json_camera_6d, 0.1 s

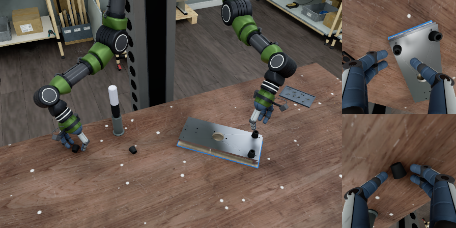R -370 123 1188, -2 73 68, -93 -27 26, 43, tips 0 -31 146, 12 30 147, -12 29 147. L 334 33 1161, -1 75 66, -70 46 -54, 43, tips 0 31 145, 12 -30 146, -12 -30 146. Base. Camera 1683, 2 -73 -68
{"right": {"position": [-0.370, 0.123, 1.188], "rotation": [-0.374, 0.627, -0.683, -0.927, -0.265, 0.264], "gripper": 0.043, "thumb": [0.000, -0.031, 0.146], "index": [0.012, 0.030, 0.147], "middle": [-0.012, 0.029, 0.147]}, "left": {"position": [0.334, 0.033, 1.161], "rotation": [0.710, 0.466, -0.528, -0.704, 0.462, -0.539], "gripper": 0.043, "thumb": [0.000, 0.031, 0.145], "index": [0.012, -0.030, 0.146], "middle": [-0.012, -0.030, 0.146]}, "base": [0.000, 0.000, 0.000]}

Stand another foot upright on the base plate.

{"right": {"position": [-0.370, 0.123, 1.189], "rotation": [-0.374, 0.627, -0.683, -0.927, -0.266, 0.264], "gripper": 0.041, "thumb": [0.000, -0.029, 0.146], "index": [0.012, 0.027, 0.147], "middle": [-0.012, 0.027, 0.147]}, "left": {"position": [0.334, 0.033, 1.161], "rotation": [0.710, 0.466, -0.528, -0.704, 0.461, -0.539], "gripper": 0.044, "thumb": [0.000, 0.031, 0.145], "index": [0.012, -0.030, 0.146], "middle": [-0.012, -0.030, 0.146]}, "base": [0.000, 0.000, 0.000]}
